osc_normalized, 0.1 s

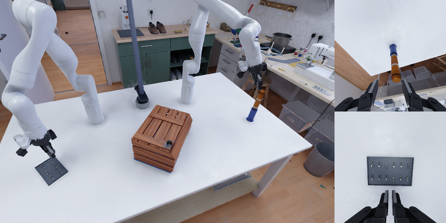R 345 -538 96, 0 0 -100, -85 -53 0, 7. L 393 594 293, 17 41 -90, -92 40 1, 50. Camera 1016 -216 807, -71 29 -64, 36 93 3

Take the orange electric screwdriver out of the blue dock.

[0.000, 0.000, 0.000, 0.000, 0.000, 0.000, 0.80, -0.004, 0.048, 0.005, 0.014, 0.004, 0.009, -0.18]
